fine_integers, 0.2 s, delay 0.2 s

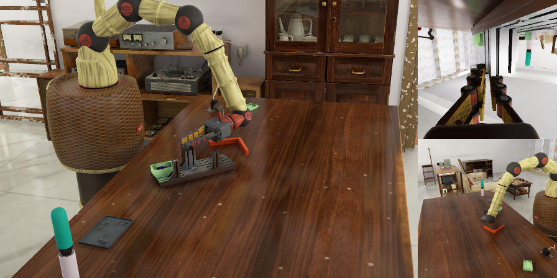R 500 -238 100, -52 -85 -9, 86 -52 -2, 6. Base. Camera 1089 -1768 809, -29 87 -39, 95 30 -4
49974,-23762,9985,16736,9700,-15537,590,0,0,0

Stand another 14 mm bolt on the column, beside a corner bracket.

50496,-23499,10054,16726,9705,-15512,358,-4,-14,-1
